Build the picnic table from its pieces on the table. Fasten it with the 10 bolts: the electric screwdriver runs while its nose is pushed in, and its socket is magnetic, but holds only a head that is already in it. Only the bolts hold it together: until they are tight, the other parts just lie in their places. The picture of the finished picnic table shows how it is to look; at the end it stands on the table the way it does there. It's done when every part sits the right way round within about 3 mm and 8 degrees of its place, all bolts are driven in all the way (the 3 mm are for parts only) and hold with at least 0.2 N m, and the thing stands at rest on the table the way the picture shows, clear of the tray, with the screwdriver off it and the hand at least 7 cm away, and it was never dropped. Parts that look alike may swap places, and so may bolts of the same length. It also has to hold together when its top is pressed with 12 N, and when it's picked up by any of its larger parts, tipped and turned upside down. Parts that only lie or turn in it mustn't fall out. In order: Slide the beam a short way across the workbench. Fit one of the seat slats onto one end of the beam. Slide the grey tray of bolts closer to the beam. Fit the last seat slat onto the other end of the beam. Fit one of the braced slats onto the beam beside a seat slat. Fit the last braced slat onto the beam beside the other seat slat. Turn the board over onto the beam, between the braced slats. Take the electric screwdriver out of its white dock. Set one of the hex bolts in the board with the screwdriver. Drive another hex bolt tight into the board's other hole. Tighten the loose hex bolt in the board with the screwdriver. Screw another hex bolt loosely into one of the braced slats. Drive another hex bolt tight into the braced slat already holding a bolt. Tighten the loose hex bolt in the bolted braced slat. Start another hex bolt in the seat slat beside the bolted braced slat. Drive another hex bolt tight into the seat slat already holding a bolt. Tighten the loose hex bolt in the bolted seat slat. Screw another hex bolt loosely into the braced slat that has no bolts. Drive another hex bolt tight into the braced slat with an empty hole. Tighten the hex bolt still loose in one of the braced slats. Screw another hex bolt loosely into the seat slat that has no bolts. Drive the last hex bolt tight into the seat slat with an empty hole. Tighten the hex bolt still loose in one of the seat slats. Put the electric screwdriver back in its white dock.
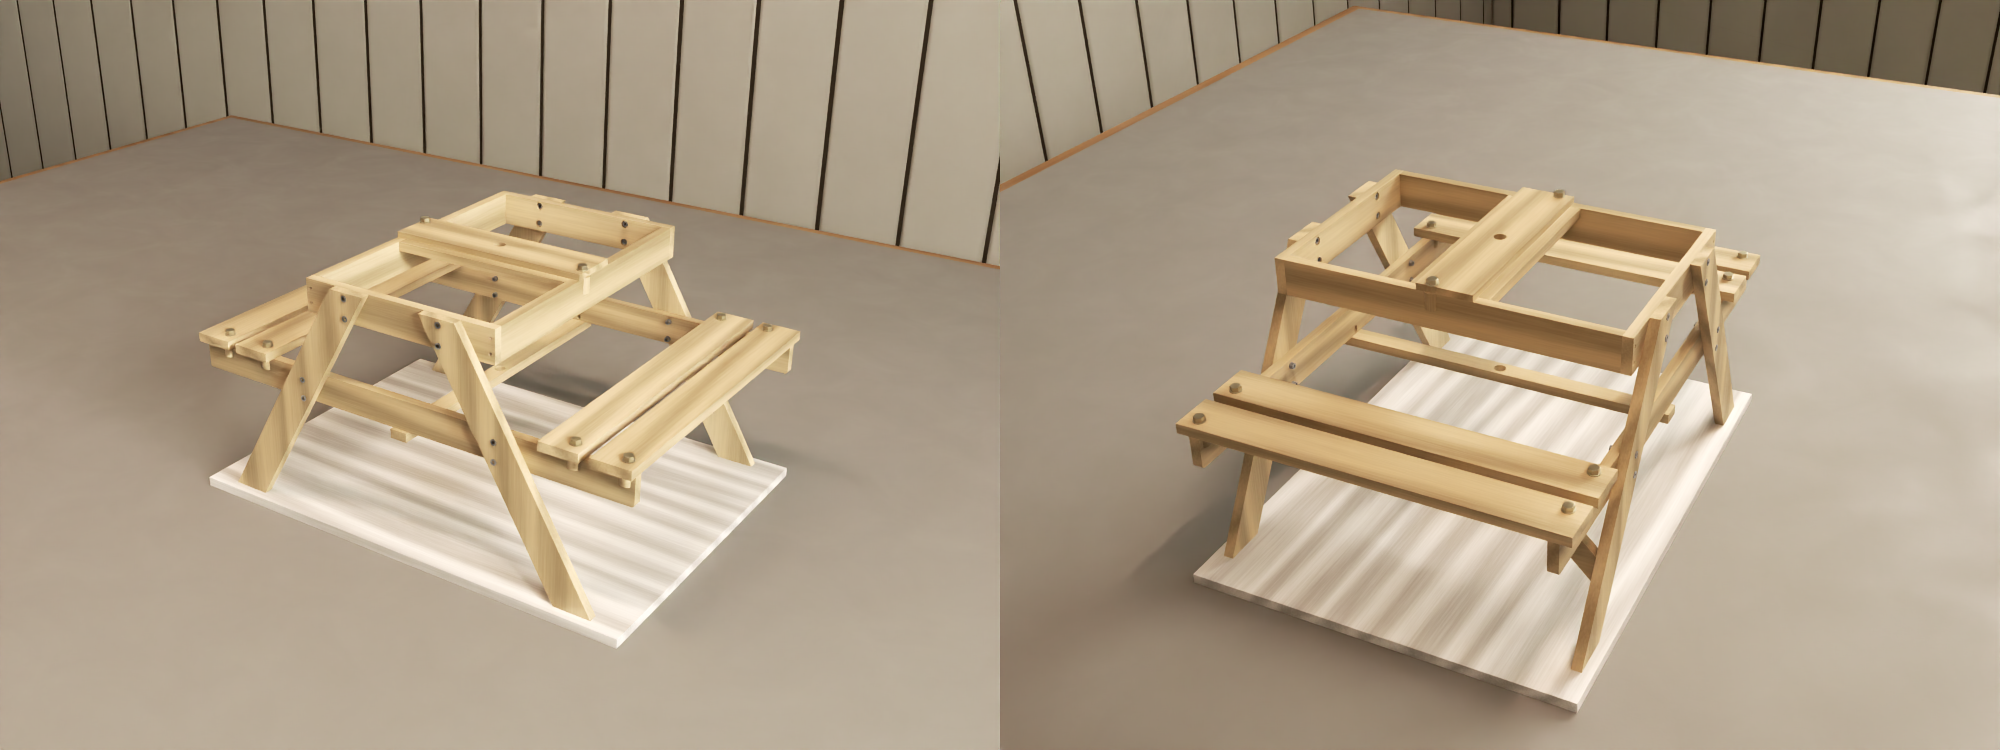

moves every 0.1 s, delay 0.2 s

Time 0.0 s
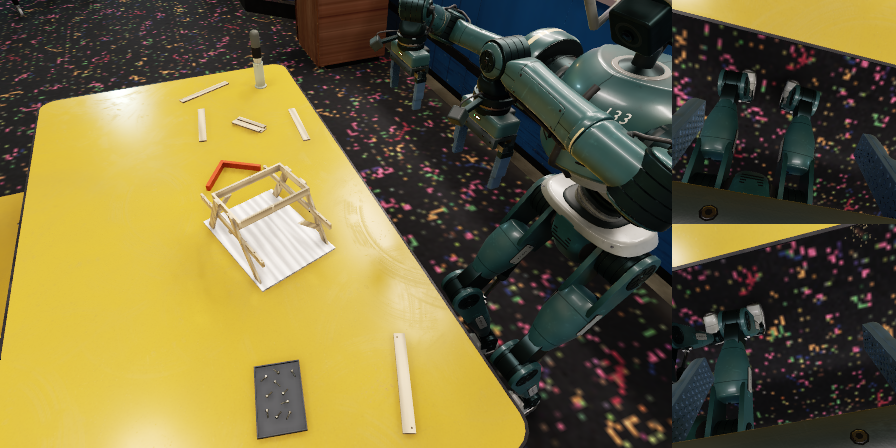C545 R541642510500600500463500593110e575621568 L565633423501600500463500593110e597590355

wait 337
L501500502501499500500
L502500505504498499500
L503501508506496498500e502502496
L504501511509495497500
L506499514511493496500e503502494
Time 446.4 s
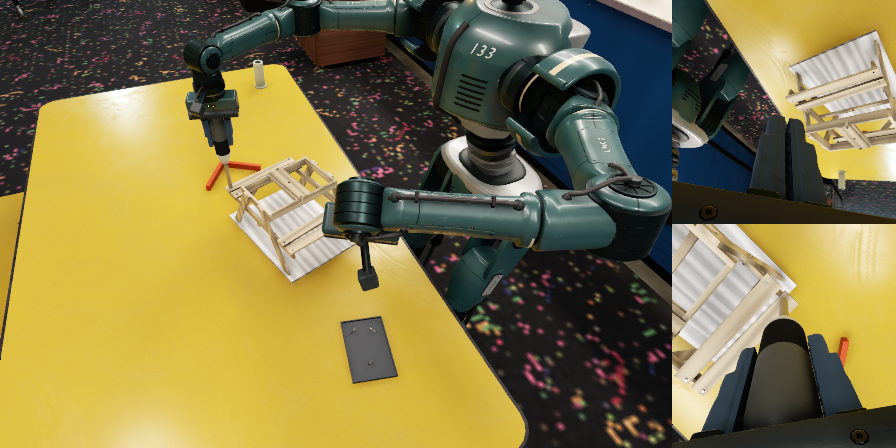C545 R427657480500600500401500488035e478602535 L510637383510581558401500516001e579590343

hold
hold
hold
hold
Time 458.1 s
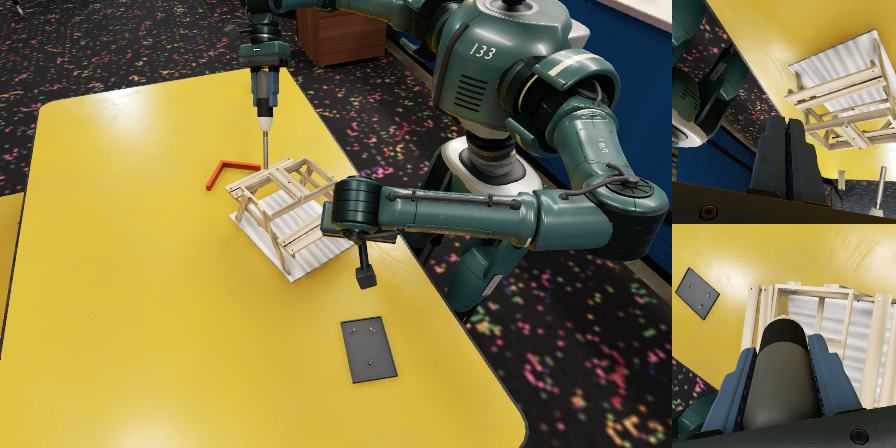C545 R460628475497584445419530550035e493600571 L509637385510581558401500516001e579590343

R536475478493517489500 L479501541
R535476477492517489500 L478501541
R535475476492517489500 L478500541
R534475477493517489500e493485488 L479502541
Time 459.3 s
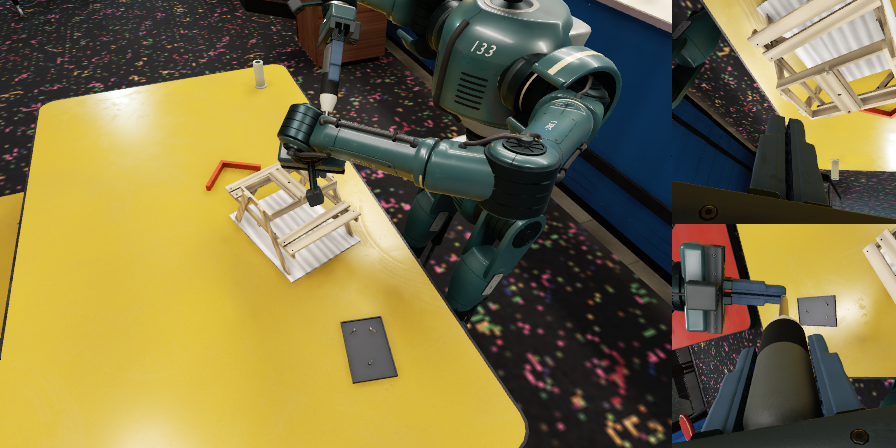C545 R495604453489571430475566571035e487587561 L490635422509581558401500516001e552586356

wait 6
R500499500499500500500
L501498502
L501495504
L500494505
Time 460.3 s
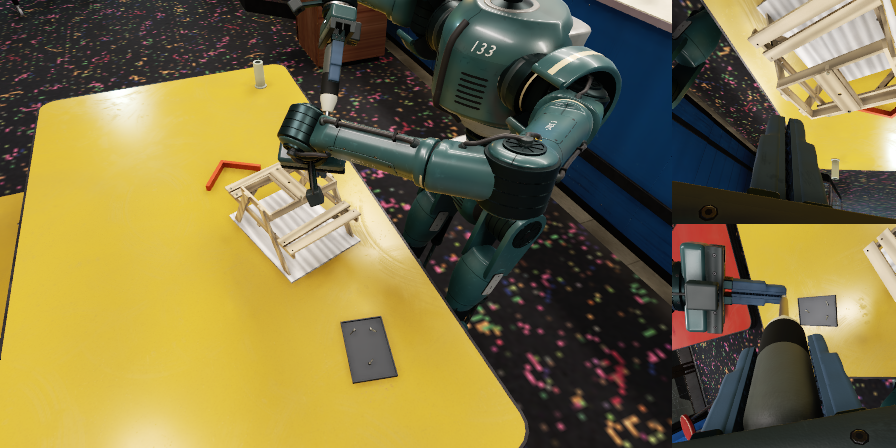C545 R495604453489571430475566571035e488587561 L490635422510581558401500516001e552586356

L500494504
L501496503
L501497502
R500499501501496504500 L501497502
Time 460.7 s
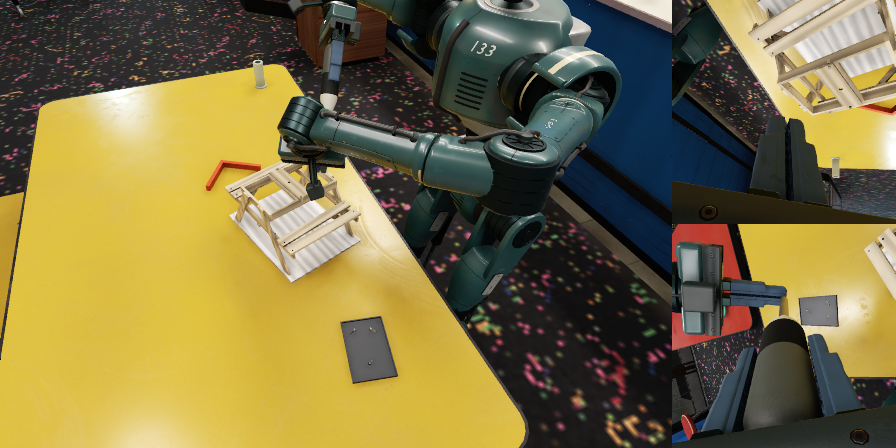C545 R495604453489571430475566571035e488587561 L491632424509581558401500516001e552584356

R500499501502488512500 L500497503
R500500501503481519500 L501498503
R500500501504476523500
R500500500505474525500
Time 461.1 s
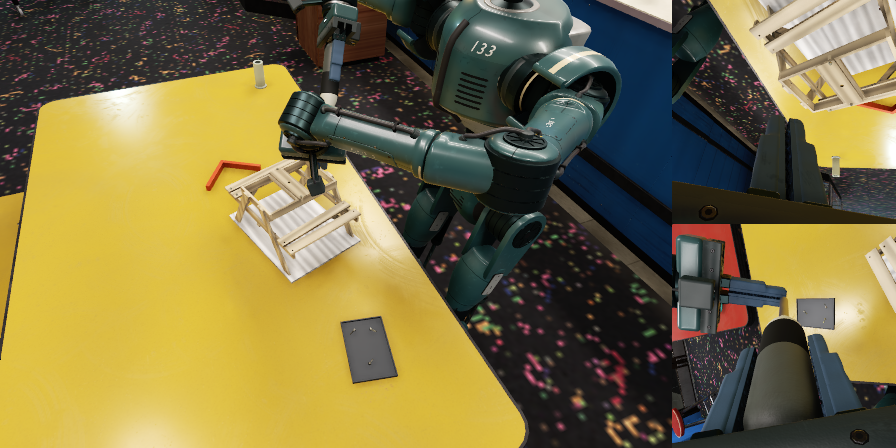C545 R495604453489571430460561568035e488587561 L491631425509581558401500516001e551584357

R500500500505474526500 L500500501
R500500500504475525500
R500499500504478522500 L499500500
R500499500 L499499499
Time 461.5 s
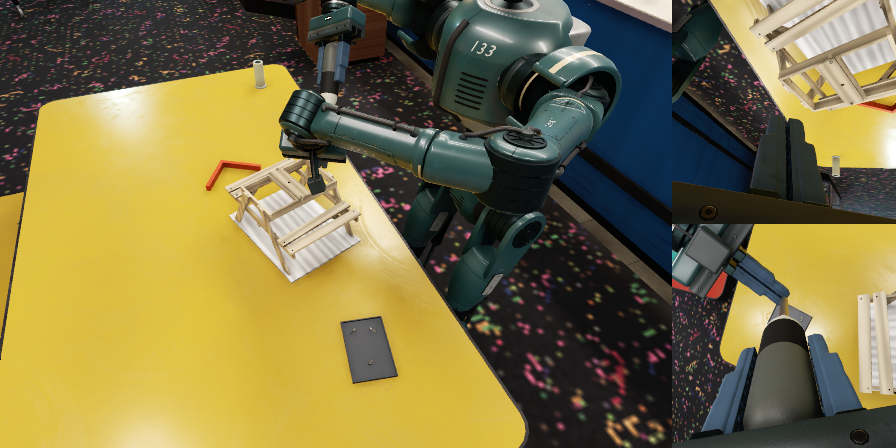C545 R495604453489571430419534547035e487588561 L491631426509581558401500516001e551584357

R500500500499505495500 L500498498
R501500501497518483500 L501498498
R500500501496524477500 L502499499
R500500501496526475500e501495501 L502500500
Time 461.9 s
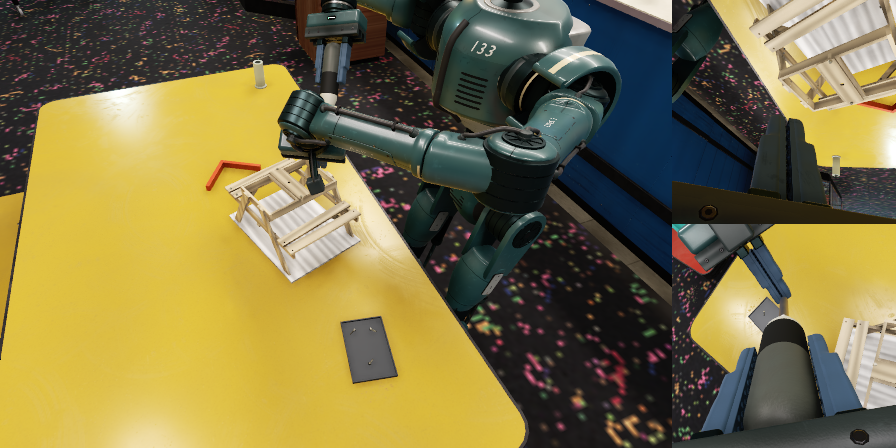C545 R494604453489571430411525539035e487589561 L491631425510581558401500516001e551584357

R499500501497527474500 L501501502
R499500501497525476500 L499501502
R499500500497522479500 L498501501
R500499500497516485500 L498499500
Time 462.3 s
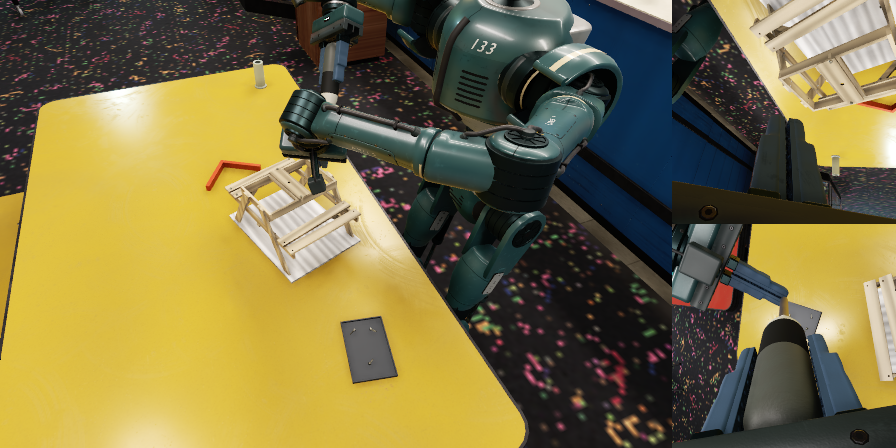C545 R495604453489570430445555563035e487588561 L491631426509581558401500515001e552583356

R501499500498508493500 L500498500
L501498499
hold
hold
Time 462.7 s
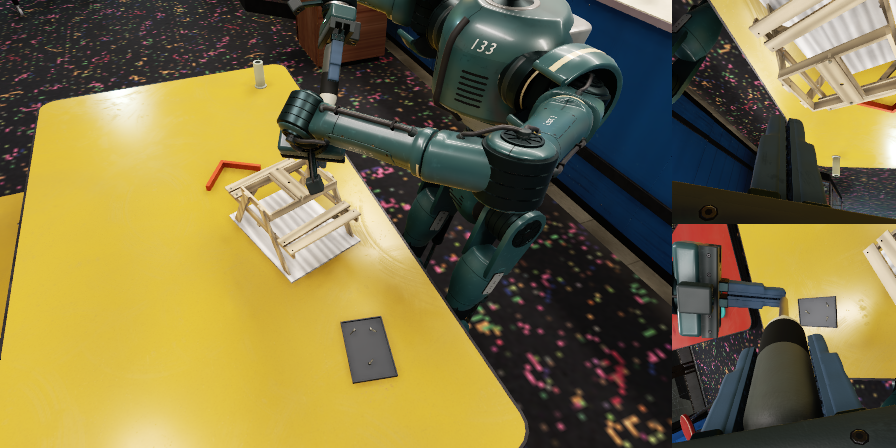C545 R495604453488570430475566571035e487588561 L491631426510581558401500516001e551584357

hold
hold
hold
hold
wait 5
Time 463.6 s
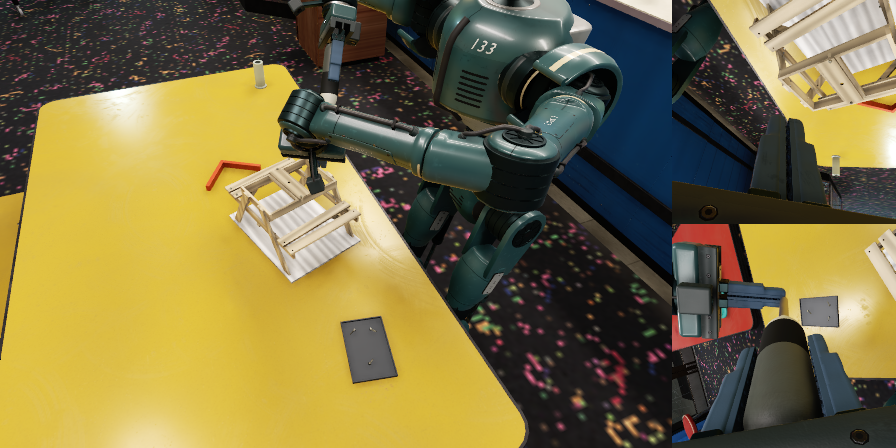C545 R495604453489570429475567570035e487588562 L491631426509581558401500516001e551584357

hold
hold
hold
hold
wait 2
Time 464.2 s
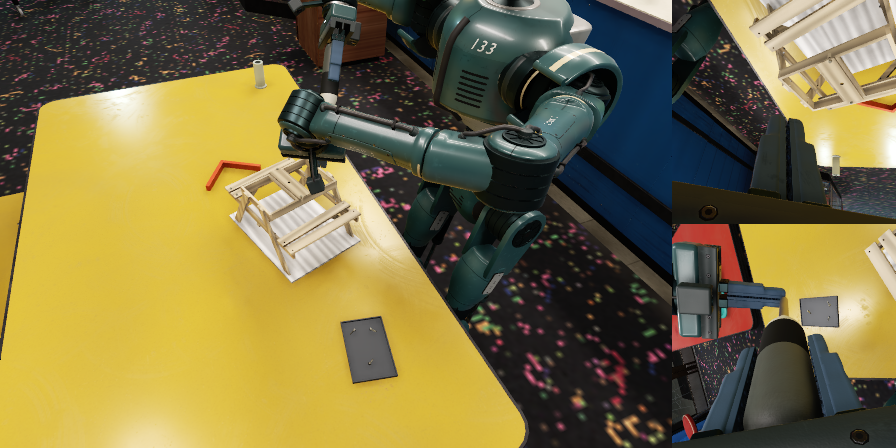C545 R495604453489570429475567570035e487588562 L491631426509581558401500516001e551584357

L501501500500500500514
L501501500500500500509
hold
R500499500500500500500
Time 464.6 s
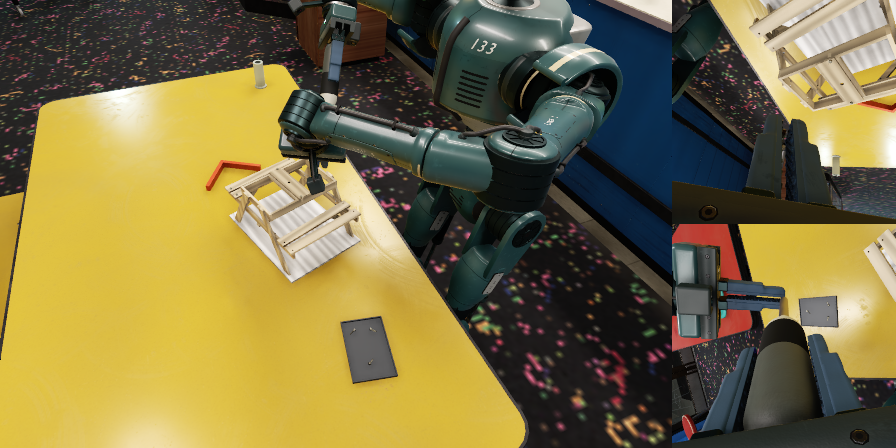C545 R495604453489570430475566571035e487588561 L491631426509581558401500516009e551584357

R500499501 L500501499
R502498507503500499500 L499509491500503502500
R504500513506500499500 L499519483499507505500
R505510513510500499500 L503524481499515511500
R505521511514500498500 L507525482498524516500
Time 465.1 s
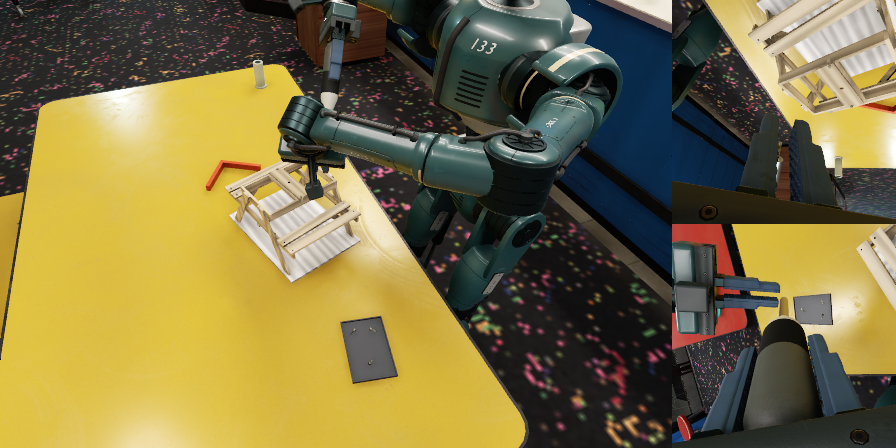C545 R495604455489573432476564573035e488587562 L491634423510581557402498519010e552585356

R506528509516500497500 L509525483497528519500
R506531509517500497500 L509525483497529519500e510510492
R506532509517500497500 L510525483497529518500
R506532508517500497500 L510525484497529517500
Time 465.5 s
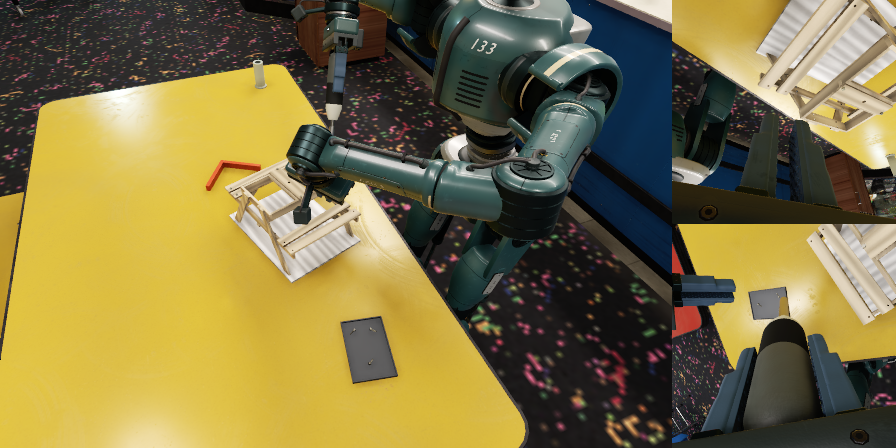C545 R498616461492588453478545587035e485585557 L494646414509586550421475556010e556592352

R505533508517500497500 L510525484497530516500
R504533508516500497500 L509523483496530515500
R504534508516500497500 L509523483496531515500e509507495
R505535506516500498500e493506475 L508524483497531515500
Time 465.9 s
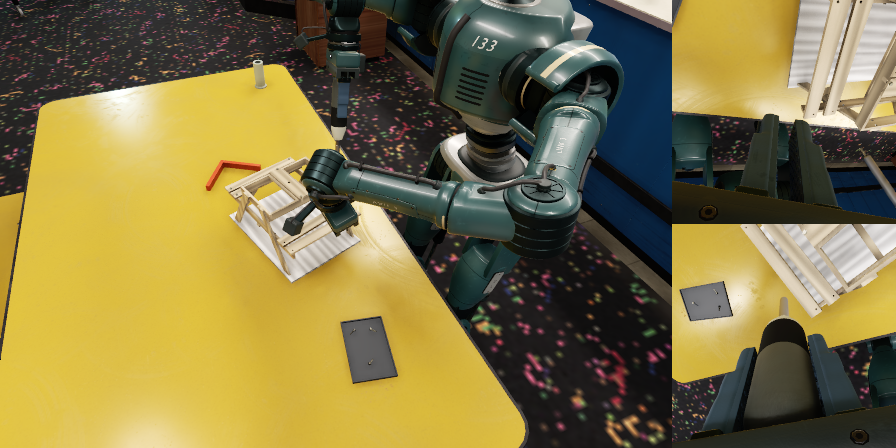C545 R500629464496596474479525595035e482586550 L498656408508590543455464582010e560596350

R504533504514500498500 L508523483497531514500
R503529502511500498500 L508523482496531513500
R502522502506500499500 L508523483496532512500e507505497
R501514501502500500500 L509523483496532512500
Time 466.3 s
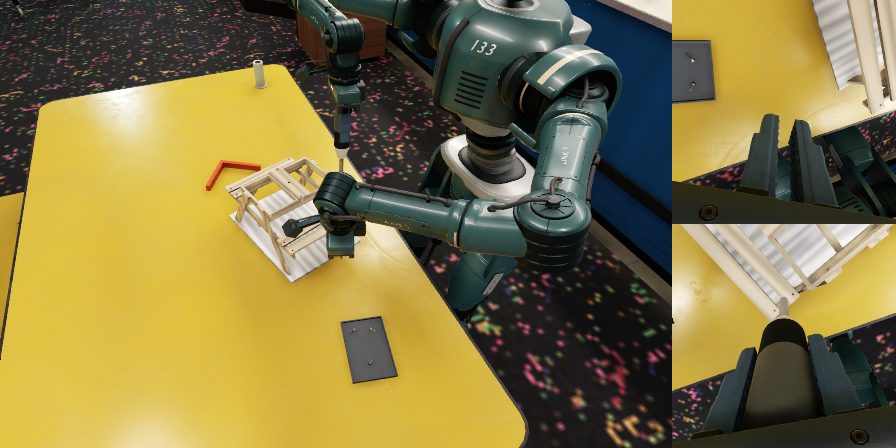C545 R501644466499600496480504598035e479589540 L502666400506594535505465594010e564600348

L509523483496532511500
L509524483496532510500
R500499500 L508524483495533510500
R500499500 L507524484495533509500e505505499
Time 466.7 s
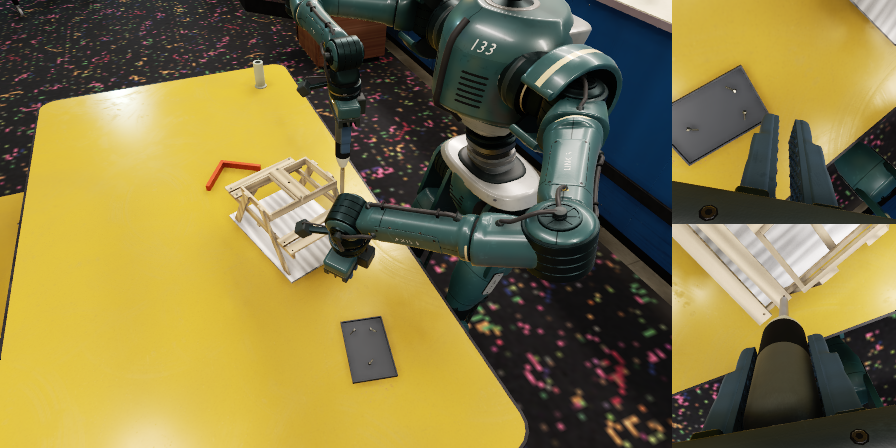C545 R502649466500600500480500598035e479592537 L506677392505596526553475581010e568603346

R500499500 L507524483495533508500
L508525482495533508500
L510525483495533507500
L510523483495533506500
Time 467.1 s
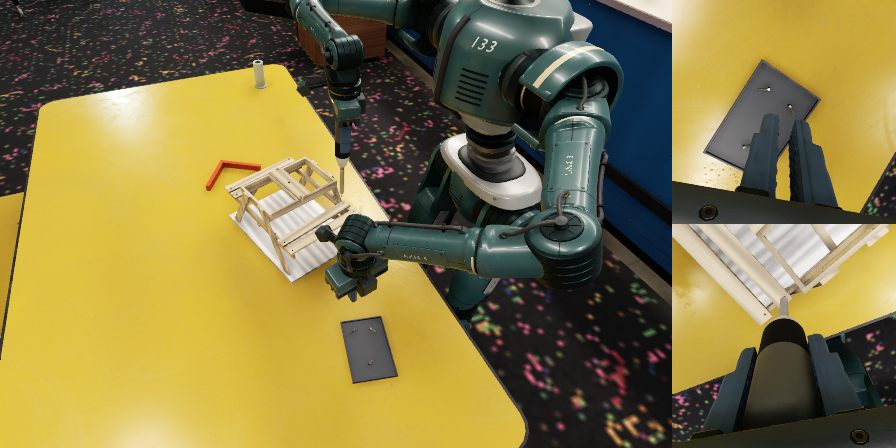C545 R502649466500600500480500598035e479592537 L509689383502599516591491540010e571607346

L509523483495533505500e504503499
L509524482495534505500
L509523482495533504500
L510523483495532503500
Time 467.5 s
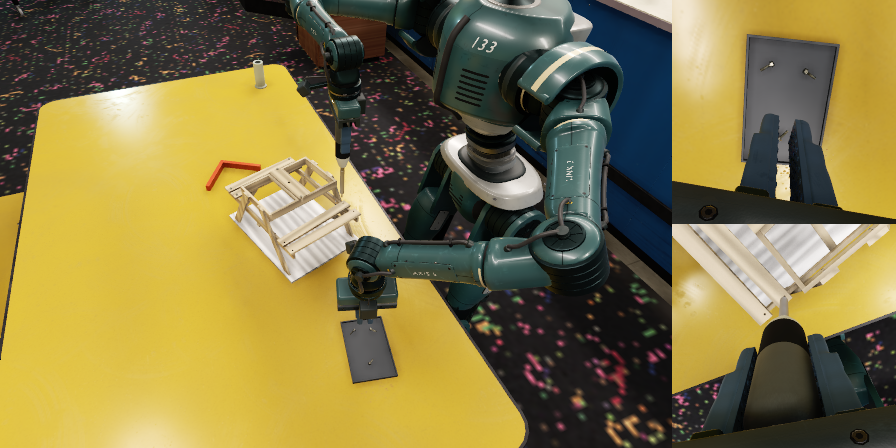C545 R502649466500600500480500598035e479592537 L513698377501600509600499498010e573609345

L507519486496527502500
L505515489497522502500
L504511492497517501500
L504508494497513501500
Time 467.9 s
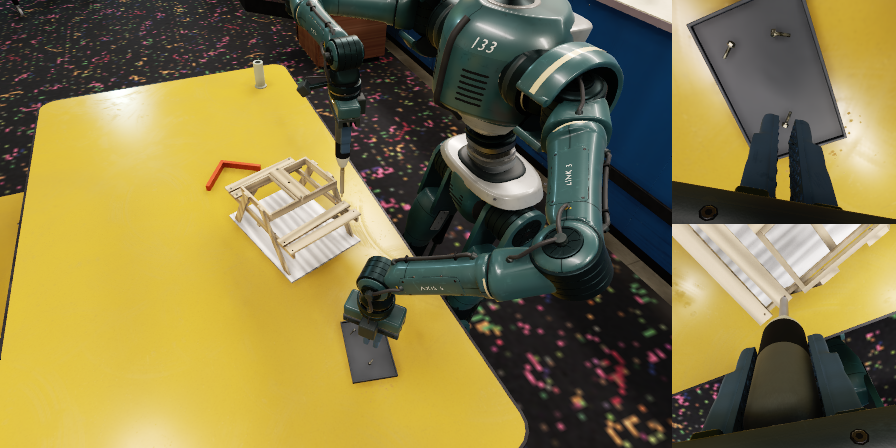C545 R502649466500600500480500598035e479592537 L516707370499600502588502452010e575612345

L502504497
L501501499500502500500
L500500500
hold
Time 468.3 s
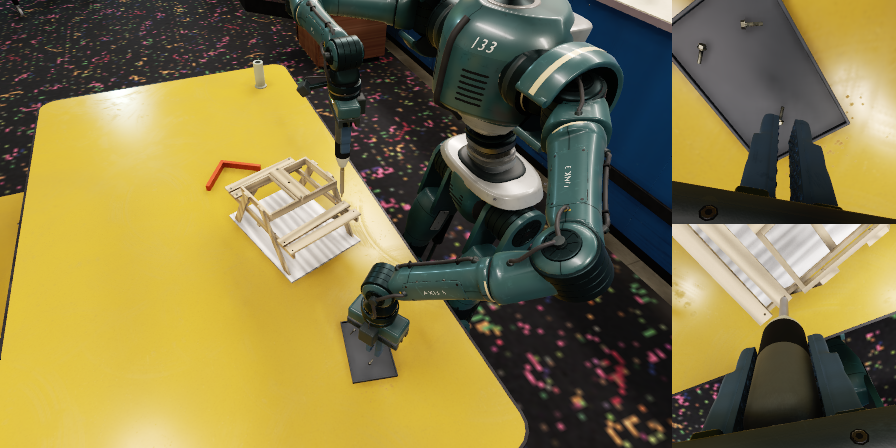C545 R502649466500600500480500598035e479592537 L517710368499600499581501442010e575613345

hold
L500500500
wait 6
R501504500 L500506500500499500500e495500501
R503511501 L499515500500497500500
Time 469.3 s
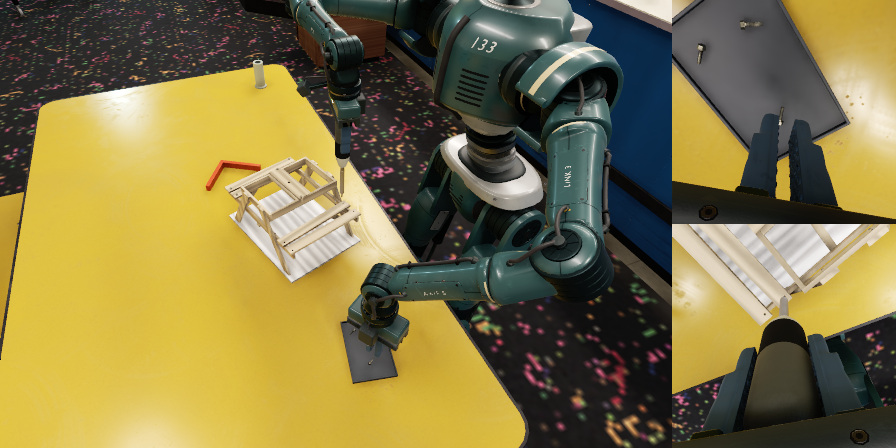C545 R502649466500600500480500598035e479592537 L517710368499600500581501442010e575613345

R503512501 L499518500500496500500
R501509500 L500517501500497500500
R501506500 L500513500
R500504501 L500508500
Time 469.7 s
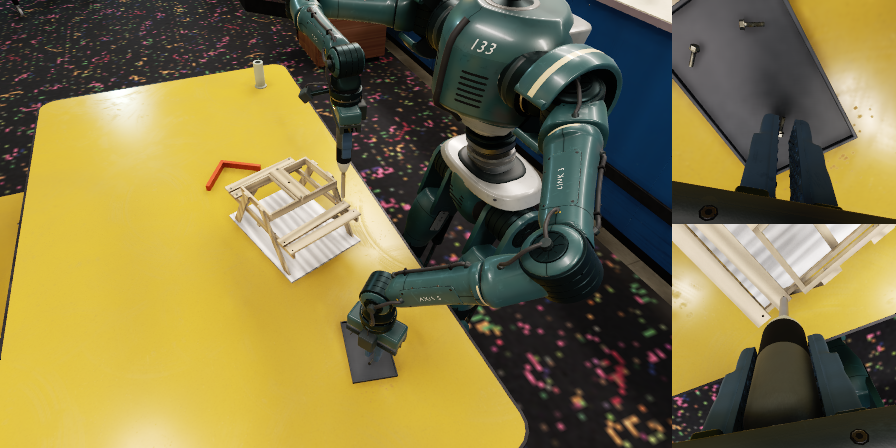C545 R502653466500600500480500598035e478594537 L517716368499600500584501445010e573615346

R500502501 L499505500
L499504500
hold
hold
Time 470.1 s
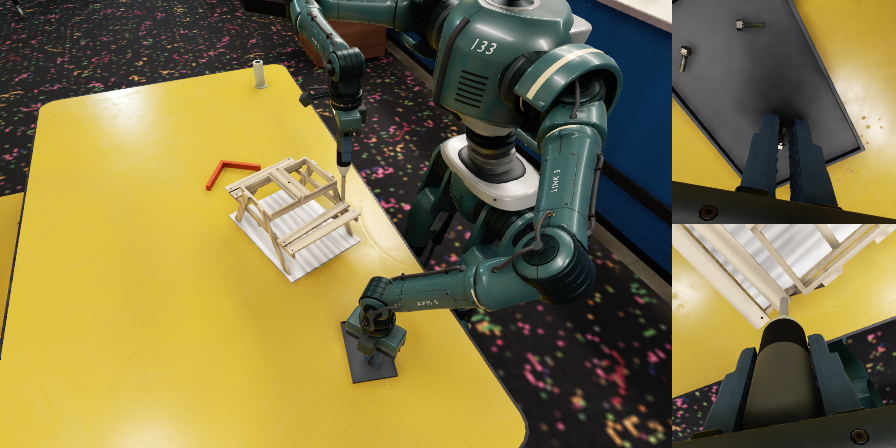C545 R502655466500600499480500598035e478596537 L517719368499600499584501445010e571617347

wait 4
L501500500
R501499498 L501501501
L501501501500499500490
R501499498
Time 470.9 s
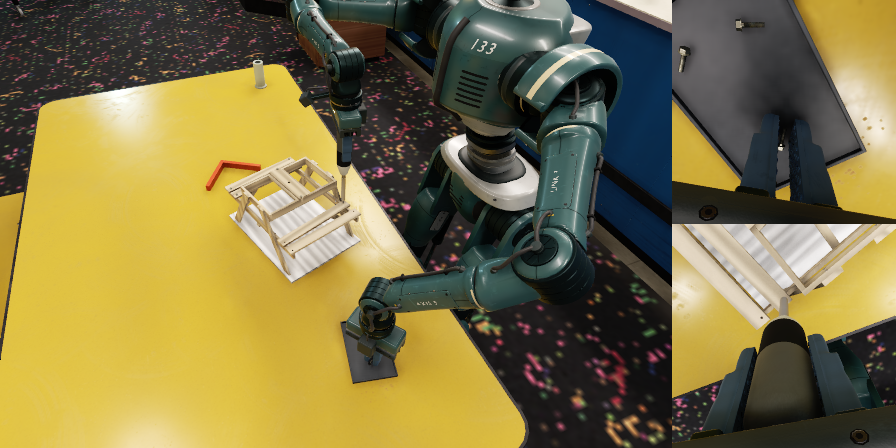C545 R503655466500600500480500598035e478596536 L517720368499600499584501446010e571617347

R502499498 L501501501500500500500
R502499497
R502499497
R502499497
